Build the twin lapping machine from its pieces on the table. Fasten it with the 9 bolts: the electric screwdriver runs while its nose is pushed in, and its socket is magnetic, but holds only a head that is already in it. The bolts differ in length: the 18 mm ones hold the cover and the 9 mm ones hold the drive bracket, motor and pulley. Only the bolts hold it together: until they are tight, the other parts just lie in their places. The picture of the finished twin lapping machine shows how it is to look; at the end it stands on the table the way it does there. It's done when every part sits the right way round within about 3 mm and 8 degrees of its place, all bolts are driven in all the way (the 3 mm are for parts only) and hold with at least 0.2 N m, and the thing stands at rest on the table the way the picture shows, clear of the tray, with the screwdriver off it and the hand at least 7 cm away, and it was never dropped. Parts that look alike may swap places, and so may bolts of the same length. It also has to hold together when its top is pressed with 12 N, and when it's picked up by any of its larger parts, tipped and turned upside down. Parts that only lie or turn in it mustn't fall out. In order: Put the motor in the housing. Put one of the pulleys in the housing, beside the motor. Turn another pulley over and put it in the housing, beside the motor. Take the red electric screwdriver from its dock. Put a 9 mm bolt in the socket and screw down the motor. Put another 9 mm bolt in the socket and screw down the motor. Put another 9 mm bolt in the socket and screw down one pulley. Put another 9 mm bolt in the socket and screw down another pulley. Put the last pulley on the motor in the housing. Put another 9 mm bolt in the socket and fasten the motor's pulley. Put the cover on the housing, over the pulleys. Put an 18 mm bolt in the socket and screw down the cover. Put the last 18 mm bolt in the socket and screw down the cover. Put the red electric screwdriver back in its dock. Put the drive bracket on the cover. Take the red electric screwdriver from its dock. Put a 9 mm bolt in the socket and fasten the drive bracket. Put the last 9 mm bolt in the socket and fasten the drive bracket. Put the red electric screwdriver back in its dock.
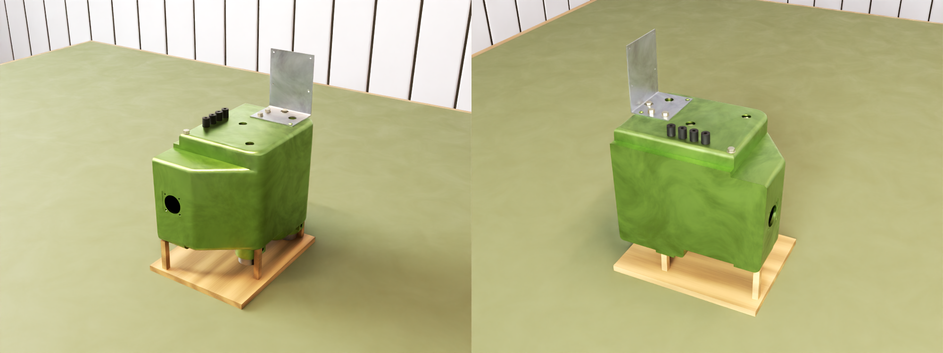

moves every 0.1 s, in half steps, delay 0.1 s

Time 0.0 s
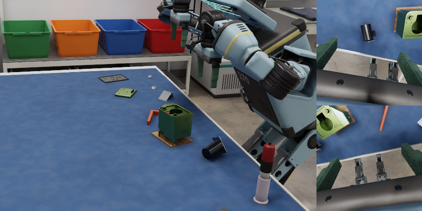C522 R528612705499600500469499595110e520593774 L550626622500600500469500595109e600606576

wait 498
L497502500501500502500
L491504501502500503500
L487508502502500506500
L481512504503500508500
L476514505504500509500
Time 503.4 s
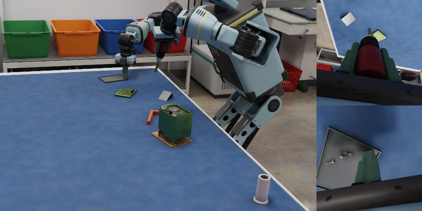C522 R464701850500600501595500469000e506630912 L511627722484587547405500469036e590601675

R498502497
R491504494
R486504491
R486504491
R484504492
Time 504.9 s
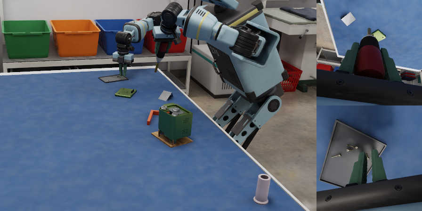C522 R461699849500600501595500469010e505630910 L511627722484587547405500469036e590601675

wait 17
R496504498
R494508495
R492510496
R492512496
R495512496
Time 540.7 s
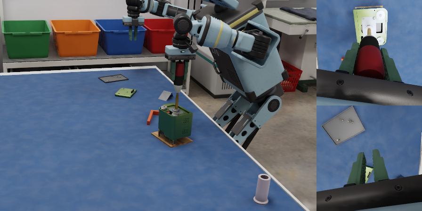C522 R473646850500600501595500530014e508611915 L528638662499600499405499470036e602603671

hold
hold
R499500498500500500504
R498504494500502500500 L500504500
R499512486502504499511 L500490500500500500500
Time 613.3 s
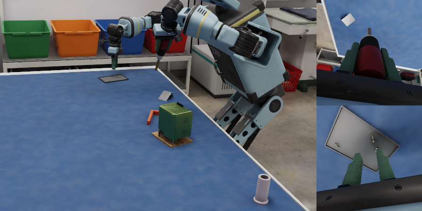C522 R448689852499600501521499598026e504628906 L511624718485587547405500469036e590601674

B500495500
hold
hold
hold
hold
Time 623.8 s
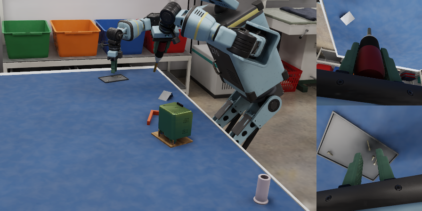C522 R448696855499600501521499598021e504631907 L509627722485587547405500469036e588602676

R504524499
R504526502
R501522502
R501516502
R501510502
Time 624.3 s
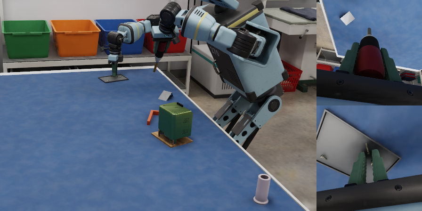C522 R448701855499600501521499598012e504633907 L509627722485587547405500469036e588602676

hold
R500502500
R500500500500500500495
hold
hold
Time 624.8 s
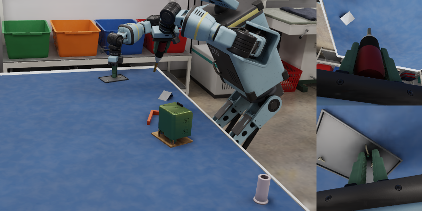C522 R448703855499600501521499598008e504634907 L509627722485587547405500469036e588602676

hold
R502500499
R501500494500500500497
R500500490
R499500488
R499500488500500500514
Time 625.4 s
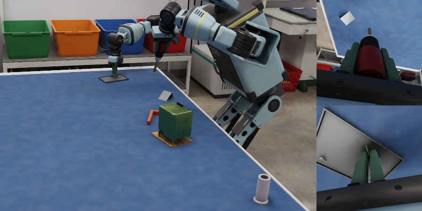C522 R449703854499600501521499598006e504634906 L509627722485587547405500469036e588602676

R500498493500500500507
R500498497
hold
hold
R497498502
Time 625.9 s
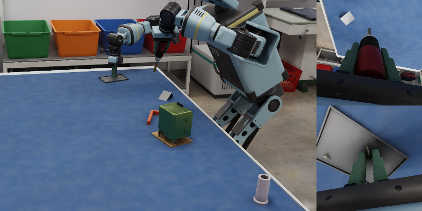C522 R448702852499600501521499598013e503634905 L509627722485587547405500469036e588602676

R492496503
R487492502
R484490502
R486492501
R490494500499498498500
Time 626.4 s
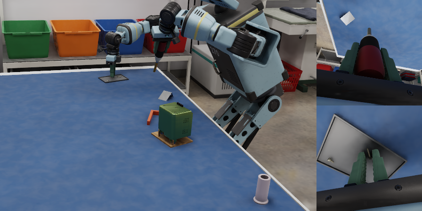C522 R445701853500600501521499598013e502634904 L509627722485587547405500469036e588602676

hold
hold
R498500501
hold
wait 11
R501502502500496500496
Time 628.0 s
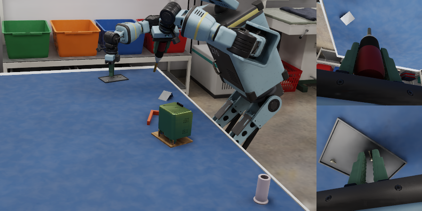C522 R444700853500600501520499598013e502633903 L509627722485587547405500469036e588602676

R501506502501494502500
R500508503501494502500
R498510501
R500510500500498500500
R500508500
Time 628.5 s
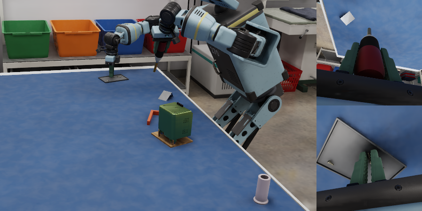C522 R444702853500600501516499599008e502634903 L509627722485587547405500469036e588602676

R500504500
R500502500500500500497
R500500500
R501500502500500500497
hold
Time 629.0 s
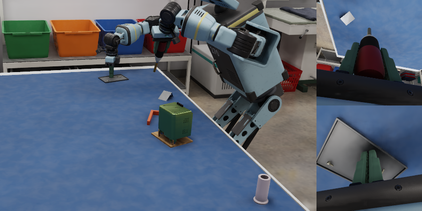C522 R444703853500600501515499599002e502634902 L509627722485587547405500469036e588602676

hold
R500500500500500500504
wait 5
R500498500
R500492500
R500486500
R503476493500502500500
R510466483496506498500
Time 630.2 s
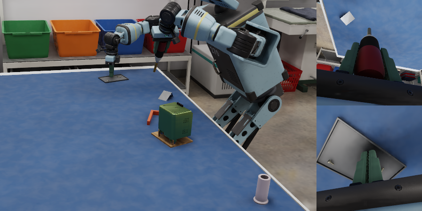C522 R444701853499600501515499599002e502634903 L509627722485587547405500469036e588602676

R522462462490512497500
R532464445486518495500
R541468424481522491500
R548472409477526489500
R550472402476528488500
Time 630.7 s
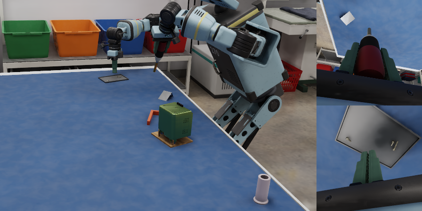C522 R451692841503600491529508595002e502632903 L509627722485587547405500469036e588602676

R550472402477528485500
R552472401476528483500e492504479
R550472402476528483500
R550470402478526484500
R551470404479526481500
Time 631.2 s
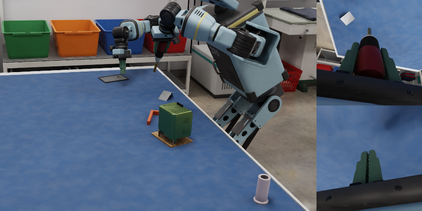C522 R465684813510594467555522580002e500634897 L509627722485587547405500469036e588603676

R551470404478526479500
R551472407479524478500
R552470408479524478500
R552468408481524477500
R551466407480522475500e495510459
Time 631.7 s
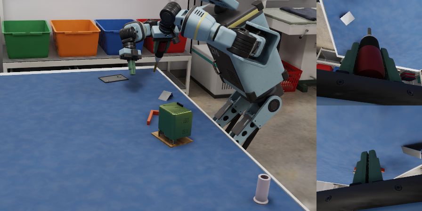C522 R479676787517583446577523559002e498638888 L509627722485587547405500469036e588603676

R553466405480522475500
R553468405480520472500
R554470407482518471500
R549470408484518474500
R544474414485516479500
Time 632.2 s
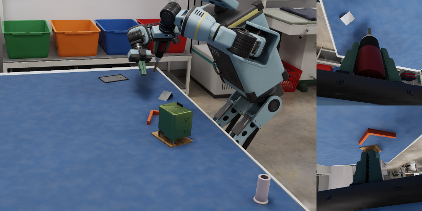C522 R493667760524566429591510539002e497642874 L509627722485587547405500469036e588603676

R537482429487510482500
R529490445492506489500
R516496464496504495500
R508500480499502498500
hold
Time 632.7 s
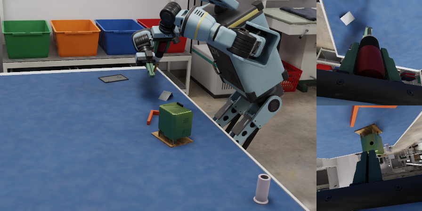C522 R502663742525555421595500530002e499645862 L509627722485587547405500469036e588603676

hold
hold
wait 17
R502498499
R502494496
R503490493
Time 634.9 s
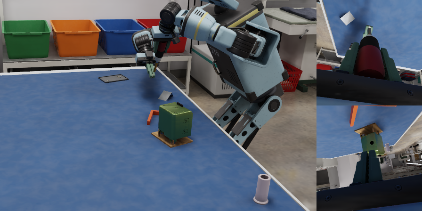C522 R502663741525555420595500530002e499645861 L509627722485587547405500469036e588603676

R503488493
R504488495
R502490496
R500492497
R500492497
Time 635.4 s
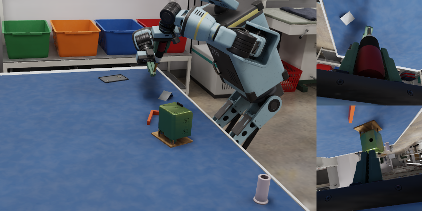C522 R503660740525555420595500530002e498643859 L509627722485587547405500469036e588603676

R502494496
R503494498
R503494498
R502492496
R502492496
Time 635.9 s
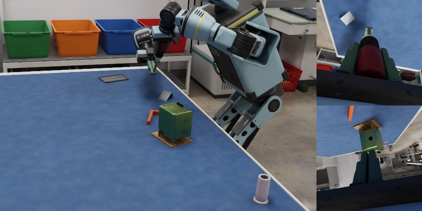C522 R503658739525555421595500530002e498642858 L509627722484587547405500469036e588603676

R500490497
R501488494
R503484493
R503486493
hold
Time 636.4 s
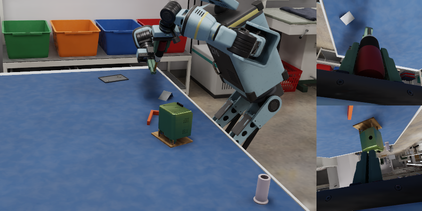C522 R504657738525556421595500530002e498640857 L509626722484587547405499469036e588602676

R500494497
R500500503
R500502503
R500500503
R500498500
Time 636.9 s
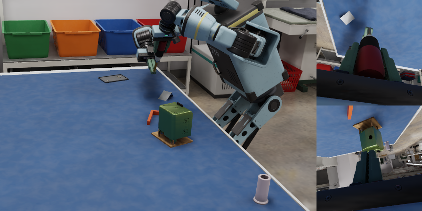C522 R504657738525556421595500530002e498641857 L509626722484587547405500469036e588602676

hold
hold
hold
hold
hold
hold
hold
R500498500
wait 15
R502498499499500498514
R502500499499500498512
R500498500
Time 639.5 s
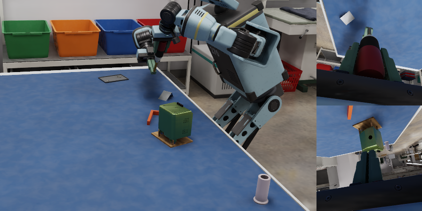C522 R504657738525555421595500530008e498641857 L509627722485587547405500469036e588603676

hold
hold
R499498506 L500494497
R495494511501500502500 L503488493
R492492523e494486519 L507480485498498501500
R490492534504498502500 L510476476494500499500
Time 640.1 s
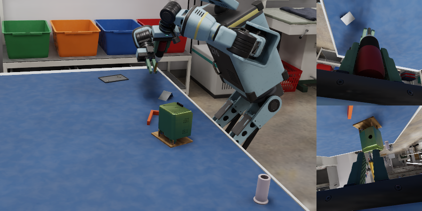C522 R503656739525556421595500530014e498641858 L510626722485587547405500469036e588602676

R481500553506496505500 L518478457489500495500
R473508569511496509500 L524482438484500494500
R465518585517494513500 L532486421475500493500
R463528596519492516503 L538492409469500491500
R464534600522490516500 L541496404467500489500e522484496
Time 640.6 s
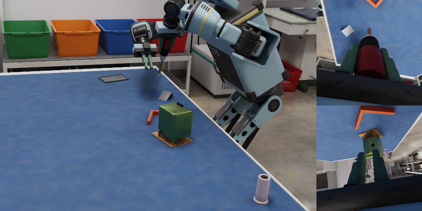C522 R497657755523564427594504533014e496637871 L515621707488593535405499469036e592599675

R464534600524490517500 L541498404467502489500
R461534597524490517500 L536502410469502491500
R459538596523490515500 L530508419473500490500
R459536596523488515500 L523512439480500492500
R457532598523488515504 L515518459486500495500
